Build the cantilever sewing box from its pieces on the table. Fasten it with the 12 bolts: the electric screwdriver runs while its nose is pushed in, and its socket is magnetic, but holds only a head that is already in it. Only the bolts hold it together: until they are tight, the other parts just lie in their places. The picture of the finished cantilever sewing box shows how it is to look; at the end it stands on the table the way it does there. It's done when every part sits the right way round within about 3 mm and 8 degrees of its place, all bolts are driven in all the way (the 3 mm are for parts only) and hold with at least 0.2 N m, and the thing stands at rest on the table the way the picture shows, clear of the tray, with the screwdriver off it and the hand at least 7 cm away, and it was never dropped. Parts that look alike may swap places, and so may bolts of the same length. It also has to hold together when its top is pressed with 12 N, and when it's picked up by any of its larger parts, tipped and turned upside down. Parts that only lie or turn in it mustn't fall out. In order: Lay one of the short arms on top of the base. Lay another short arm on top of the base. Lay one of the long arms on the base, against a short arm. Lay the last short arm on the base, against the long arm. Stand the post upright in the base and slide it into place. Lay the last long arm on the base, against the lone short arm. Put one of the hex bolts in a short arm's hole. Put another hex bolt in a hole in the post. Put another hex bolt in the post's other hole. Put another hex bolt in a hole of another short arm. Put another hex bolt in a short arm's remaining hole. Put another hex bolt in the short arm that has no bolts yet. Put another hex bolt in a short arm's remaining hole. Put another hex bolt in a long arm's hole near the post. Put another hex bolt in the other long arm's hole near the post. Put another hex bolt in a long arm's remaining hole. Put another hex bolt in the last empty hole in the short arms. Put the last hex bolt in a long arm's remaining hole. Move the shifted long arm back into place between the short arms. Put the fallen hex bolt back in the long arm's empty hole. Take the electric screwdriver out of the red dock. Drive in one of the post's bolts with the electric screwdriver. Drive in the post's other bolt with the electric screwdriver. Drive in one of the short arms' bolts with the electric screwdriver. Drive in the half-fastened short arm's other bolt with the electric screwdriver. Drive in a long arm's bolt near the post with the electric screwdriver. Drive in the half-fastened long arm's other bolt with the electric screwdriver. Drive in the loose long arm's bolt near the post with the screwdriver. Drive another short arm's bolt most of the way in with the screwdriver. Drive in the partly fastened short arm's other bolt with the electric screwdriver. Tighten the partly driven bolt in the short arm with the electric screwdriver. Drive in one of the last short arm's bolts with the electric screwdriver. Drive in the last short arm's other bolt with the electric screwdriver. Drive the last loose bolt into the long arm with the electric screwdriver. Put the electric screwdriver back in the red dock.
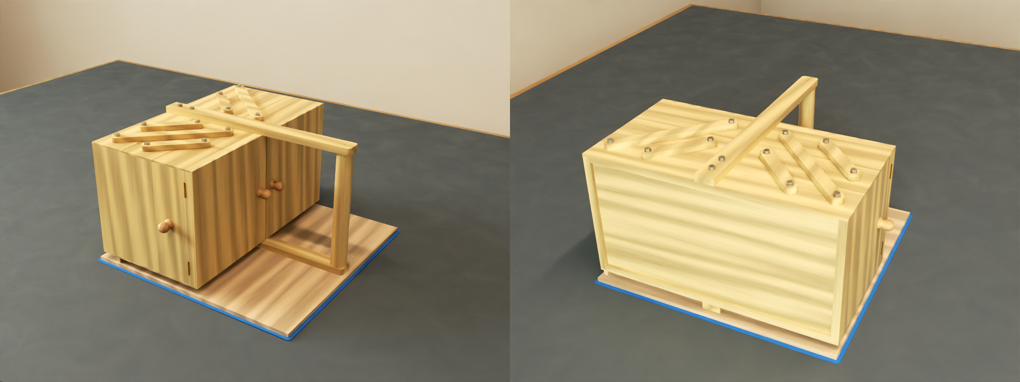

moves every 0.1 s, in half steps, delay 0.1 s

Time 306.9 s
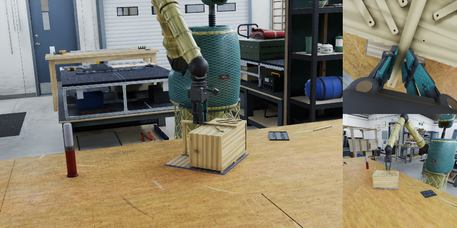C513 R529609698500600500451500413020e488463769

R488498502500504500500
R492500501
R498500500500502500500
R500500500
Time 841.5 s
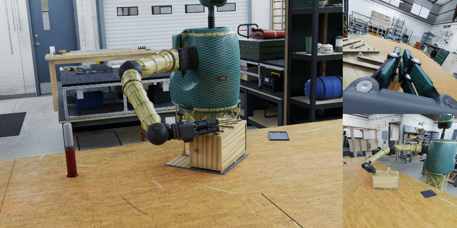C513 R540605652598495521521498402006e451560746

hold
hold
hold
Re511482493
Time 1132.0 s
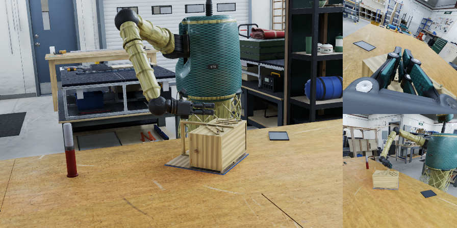C513 R540599700599512508509494401006e449499765

R503512490
R503516490
R501518492
R501514494
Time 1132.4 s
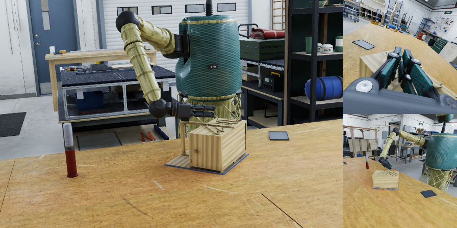C513 R541602698599512508509494401006e450502763

R500508498
R502504502
R502502502
hold
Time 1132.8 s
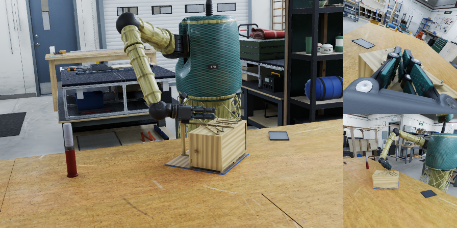C513 R541603698599512508509494401006e450504762

hold
R500500500
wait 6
R500502500
hold
R500502500
R502502500
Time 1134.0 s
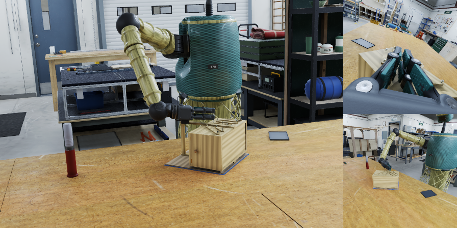C513 R541604697599512508509494401006e450504762

R502502502
R502502502
R500502500
hold
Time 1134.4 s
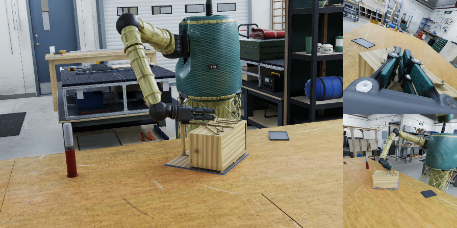C513 R541604698599512508509494401006e450505762

hold
hold
hold
Re473518508
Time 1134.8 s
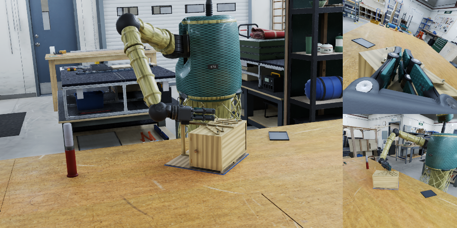C513 R541605697599512508509494401006e450505762

hold
hold
hold
hold
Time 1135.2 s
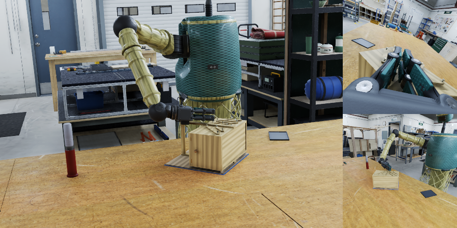C513 R540605697599512508509494401006e447507763

hold
hold
R500500500
hold
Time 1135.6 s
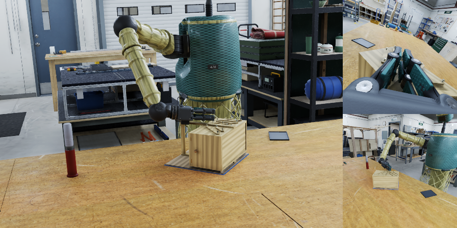C513 R541605697599512508509494401006e447507763

R500498498
hold
hold
hold
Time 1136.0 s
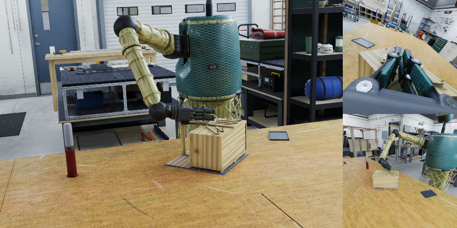C513 R541604697599512508509494401006e447507763

hold
hold
hold
hold
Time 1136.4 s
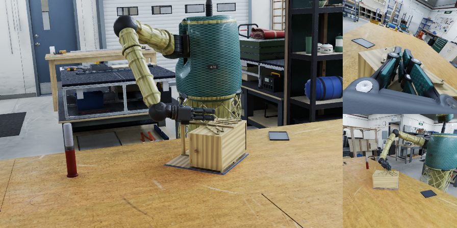C513 R541604697599512508509494401006e447507763

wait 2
R500502502
R500506500
R500506500
R500506500
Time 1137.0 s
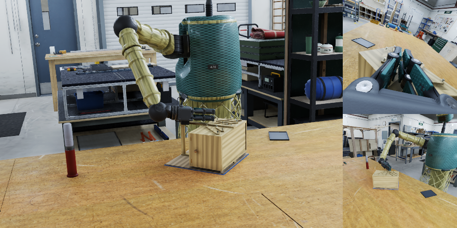C513 R541605697599512508509494401006e447507763

hold
R500502502
R502502500
hold
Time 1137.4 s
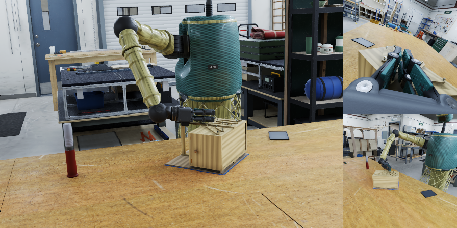C513 R541606697599512508509494401006e447508763

R500502498
hold
hold
hold
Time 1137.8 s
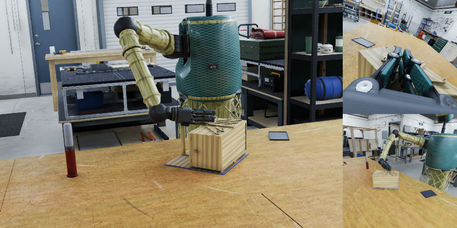C513 R541606697599512508509495401006e447508763

R500502500
hold
R500500502
hold
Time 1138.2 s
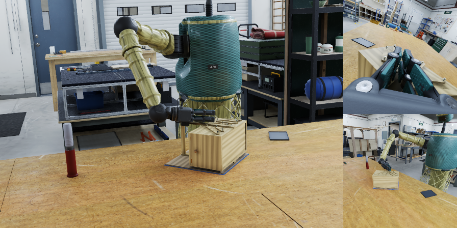C513 R541606697599512508509494401006e447508763

R500502502
hold
R500502500
hold
hold
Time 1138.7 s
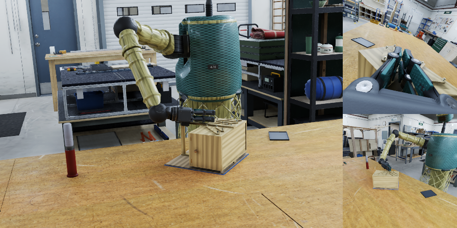C513 R541606697599512508509494401006e447508763

R500500500
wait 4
Re447538517
hold
hold
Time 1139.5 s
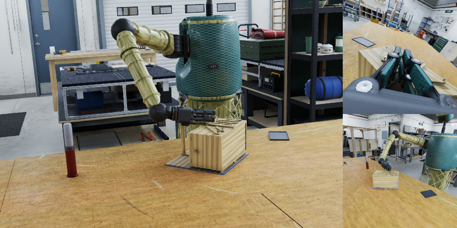C513 R541606697599513508509494401006e443511764

hold
hold
hold
hold
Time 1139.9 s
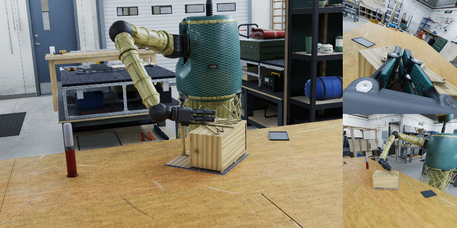C513 R541606697599512508509494401006e440513765

hold
hold
hold
hold
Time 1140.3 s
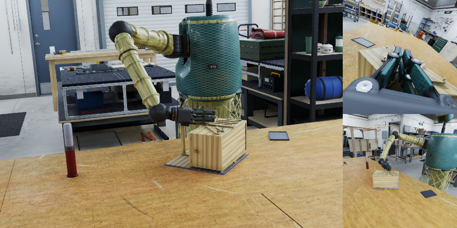C513 R541606697599512508509494401006e440513765

hold
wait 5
R500500500500500500514
R500500500500500500507
hold
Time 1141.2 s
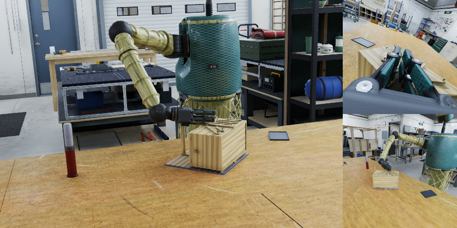C513 R541606697599512508509494401017e440513765

hold
hold
hold
hold
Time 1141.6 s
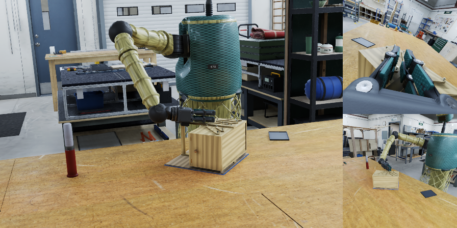C513 R540606697599512508509494401013e440513765

R502494500
R502488500500500502500
R500482498499500504500
R500476498499500508500
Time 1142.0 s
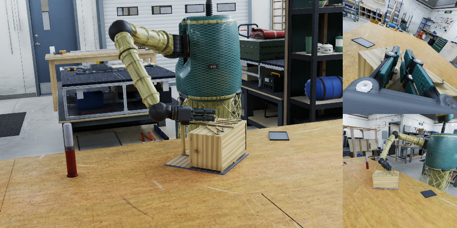C513 R541604697599513508509494401013e440512765

R503472496498500514500
R504470497499500520509
R507474495501500526500
R507476493500500532521
